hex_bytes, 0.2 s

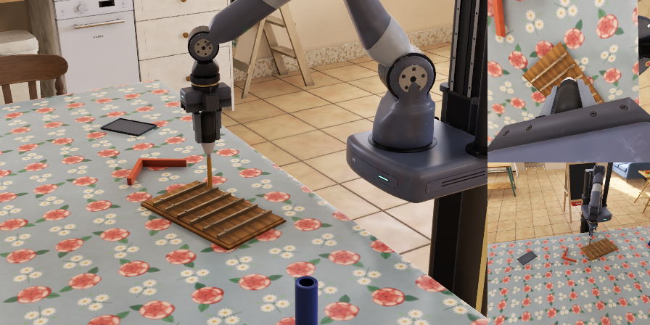R -106 614 1589, -1 100 1, 92 1 39, 36. Base. Camera 773, -1 40 92, 100 3 0

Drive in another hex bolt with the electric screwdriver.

7FF80281B800800800FFF800800800
